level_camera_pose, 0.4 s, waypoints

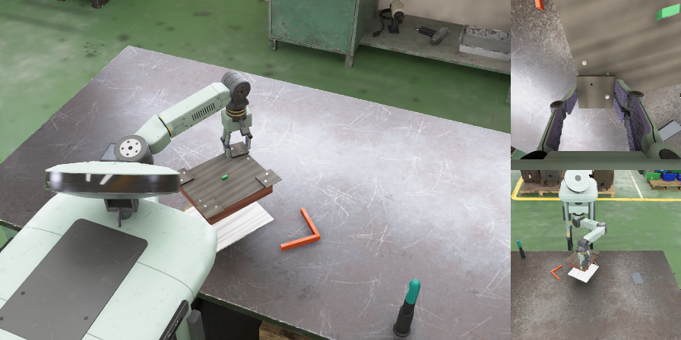R -73 1244 1420, -1 100 3, -93 0 -37, 58. Base. Camera 1448, -1 69 73, 100 1 0
R482811605499600503407500463058 B500500500

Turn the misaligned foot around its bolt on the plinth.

R482812605499600503407500463045
